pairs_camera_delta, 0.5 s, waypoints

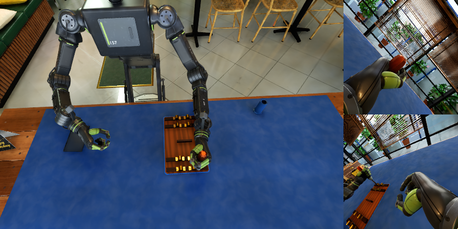R -272 114 762, 91 11 40, 12 84 -52, 1, tips 18 35 107, 18 59 108, 6 43 74, -10 40 66, -21 39 60. L 65 198 639, -74 55 -38, -67 -55 51, 0, tips 35 -64 102, 20 -38 67, 5 -37 67, -9 -33 63, -22 -31 61. Base. Camera 824, -2 -53 -85

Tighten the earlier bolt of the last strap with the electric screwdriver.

R: position x=+0 y=+1 z=+0 rotation rx=-0.1 ry=+0.2 rz=-0.1 grip=-1 thumb thumb_x=+0 thumb_y=+1 thumb_z=+0 index index_x=+0 index_y=+0 index_z=+0 middle middle_x=+0 middle_y=+0 middle_z=+0 ring ring_x=+0 ring_y=+0 ring_z=+0 little little_x=+0 little_y=+0 little_z=-1 | L: position x=+0 y=+2 z=+3 rotation rx=-0.2 ry=-0.2 rz=+0.3 thumb thumb_x=+0 thumb_y=-1 thumb_z=-1 index index_x=+0 index_y=-8 index_z=-11 middle middle_x=-1 middle_y=-9 middle_z=-8 ring ring_x=-1 ring_y=-11 ring_z=-9 little little_x=-1 little_y=-9 little_z=-12 | base forward=+0 left=+0 turn_left=+0.0
